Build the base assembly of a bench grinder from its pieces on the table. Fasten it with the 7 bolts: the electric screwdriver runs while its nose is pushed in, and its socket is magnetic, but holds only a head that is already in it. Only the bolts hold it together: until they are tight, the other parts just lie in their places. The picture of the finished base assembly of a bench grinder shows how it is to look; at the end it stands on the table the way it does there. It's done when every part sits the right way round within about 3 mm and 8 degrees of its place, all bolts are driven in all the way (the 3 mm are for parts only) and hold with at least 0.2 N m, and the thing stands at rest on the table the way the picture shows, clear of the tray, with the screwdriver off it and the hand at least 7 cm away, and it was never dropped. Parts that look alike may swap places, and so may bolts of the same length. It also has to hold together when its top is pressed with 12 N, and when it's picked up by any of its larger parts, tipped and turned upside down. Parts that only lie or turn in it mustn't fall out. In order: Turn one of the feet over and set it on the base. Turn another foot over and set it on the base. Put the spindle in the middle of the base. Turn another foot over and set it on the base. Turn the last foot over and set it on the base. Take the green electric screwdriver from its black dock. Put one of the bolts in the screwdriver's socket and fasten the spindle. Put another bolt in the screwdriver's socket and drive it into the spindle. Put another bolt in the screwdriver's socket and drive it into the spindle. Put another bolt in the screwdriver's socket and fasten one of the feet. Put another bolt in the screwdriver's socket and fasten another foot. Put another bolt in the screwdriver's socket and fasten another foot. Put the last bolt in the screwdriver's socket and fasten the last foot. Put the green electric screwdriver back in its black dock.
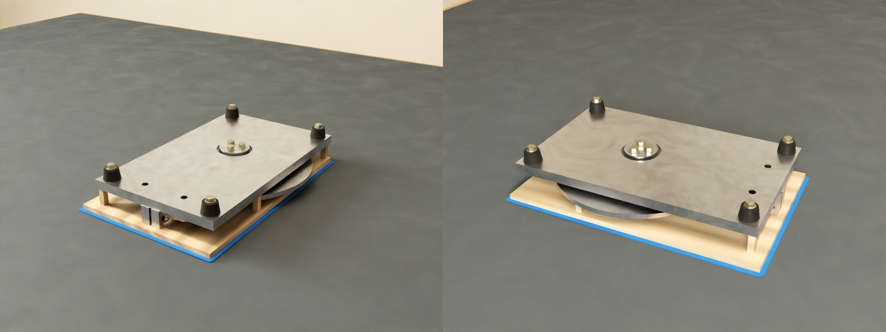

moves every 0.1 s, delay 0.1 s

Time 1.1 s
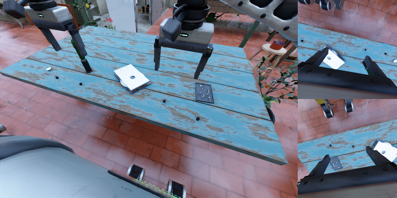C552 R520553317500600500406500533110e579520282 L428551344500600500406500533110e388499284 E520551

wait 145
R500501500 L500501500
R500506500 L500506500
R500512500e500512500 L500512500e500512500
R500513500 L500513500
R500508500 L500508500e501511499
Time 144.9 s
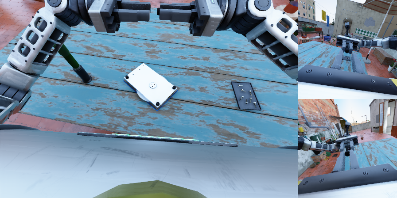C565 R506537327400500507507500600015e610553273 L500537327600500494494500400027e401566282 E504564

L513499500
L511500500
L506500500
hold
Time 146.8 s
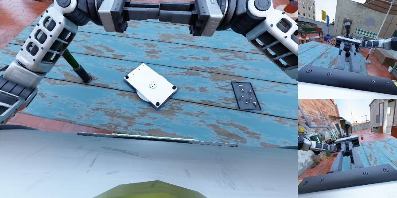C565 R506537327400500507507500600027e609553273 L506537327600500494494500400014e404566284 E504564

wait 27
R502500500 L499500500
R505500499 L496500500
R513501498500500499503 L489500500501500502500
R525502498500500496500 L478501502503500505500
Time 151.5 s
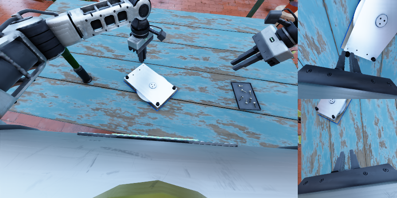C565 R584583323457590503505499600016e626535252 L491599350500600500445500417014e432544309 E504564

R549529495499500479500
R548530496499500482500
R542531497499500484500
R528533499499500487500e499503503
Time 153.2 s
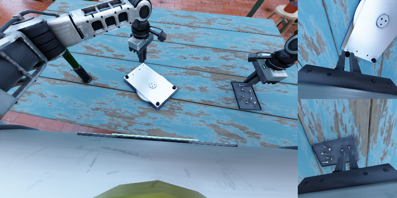C565 R614608321500600500504500600011e626537251 L492599350500600500445500417014e432544309 E504564

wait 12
L500504500
L501510499
L501514499
L501514500
L500511500
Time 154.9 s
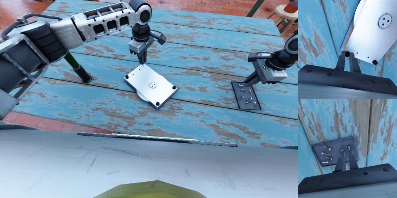C565 R613608321500600500504500600011e626537251 L492604349500600500445500417014e433546308 E504564

L500507500
L500503500
L500501500500500500514
L500501500500500500513
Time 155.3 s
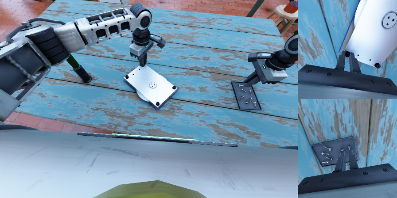C565 R614608321500600500504500600011e626537251 L492606349500600500445500417014e433547308 E504564

hold
hold
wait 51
L500498500
L501494500500500500503
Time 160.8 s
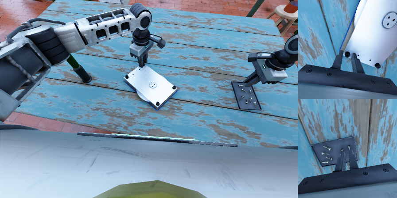C565 R613608321500600500504500600011e626537251 L492606349500600500445500417027e433547308 E504564

L500483500500504500500
L498471500500510500507e494483504
L487464498500518500500
L472465493499526500507
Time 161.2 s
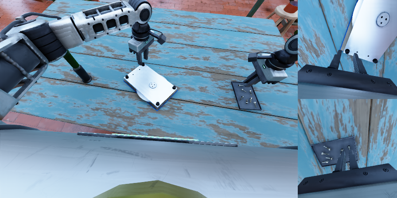C565 R613608321500600500504500600011e626537251 L492599349500600501439500421035e432543309 E504564

L461469490499533500500
L457473489500539500507
L456475489500542500500
L455477489499544500505
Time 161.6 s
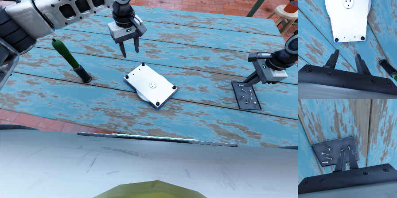C565 R613608321500600500504500600011e626537251 L474584345500600501406501465049e412535304 E504564

L455476489499546501500e463484481
L456475489500546500500
L457474490499545500500
L457474491499545501500
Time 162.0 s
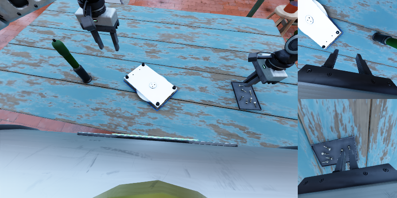C565 R614608321500600500504500600011e626537251 L457575341501600501403500524054e400531298 E504564

L458473490500545501500
L458472489500544500500
L458471490500541500500
L458472491500538501500e481487477
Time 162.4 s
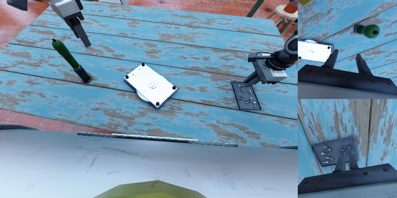C565 R613608321500600500504500600011e626537251 L439563336501600501439500579054e388526287 E504564

L461479491499532501500
L466488492499525501500
L477498495500516500500
L490504498500507500500
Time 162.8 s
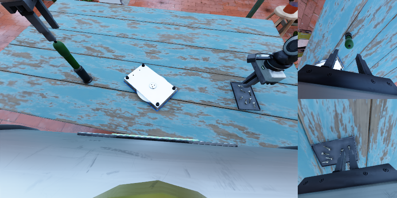C565 R613609321500600500504500600011e626537252 L422555332500600500483500598054e381523278 E504564

L498506500
hold
hold
hold
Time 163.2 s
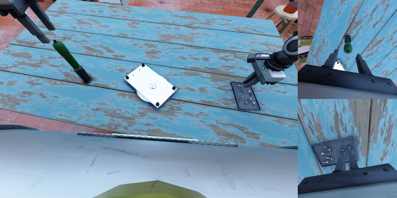C565 R613609321500600500504500600011e626537251 L420556332500600500489500599054e380524276 E504564

L500500500
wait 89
R500500499500501500500
R500499496500505500500
R500498492500512500500
R501498489500522500500
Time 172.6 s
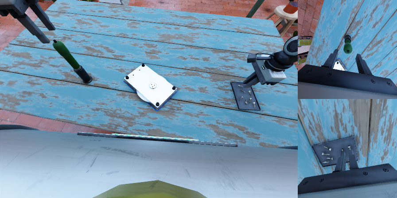C565 R614609320500600500508500600011e626537251 L420556332500600500489500599054e380524276 E504564

R501498486500528500500
R501498485500530500500
R501500488500525500500
R500504495500515500500
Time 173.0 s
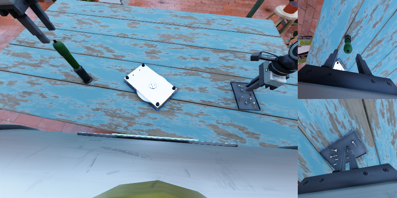C565 R614608314500600500544500590011e627535246 L420556332500600500489500599054e380524276 E504564

R500505499500506500500
hold
hold
hold
